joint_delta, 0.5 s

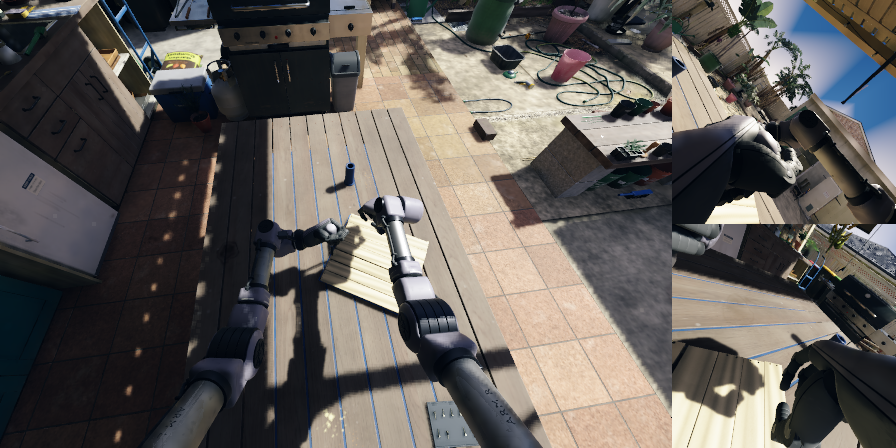R joints 42 -8 45 17 -57 -39, 675 -125 825, 0 1 -100, 79 61 0, 5, tips 15 32 108, 22 61 110, 5 44 74, -11 40 66, -27 38 59. L joints 31 -4 54 96 -84 -5, 530 -37 969, -53 -84 12, -85 52 -8, 0, tips 36 -60 104, 21 -35 71, 5 -34 70, -10 -30 65, -26 -31 59. Torso joints 575. Base. Head 0 60. Camera 227 0 1592, 50 0 -87, 0 -100 0

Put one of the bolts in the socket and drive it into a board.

R500500499500500500499t500500500i500500500m500500499r500500500l500500499 L503497492496501493500t499497498i501491484m500491487r499487489l498491490
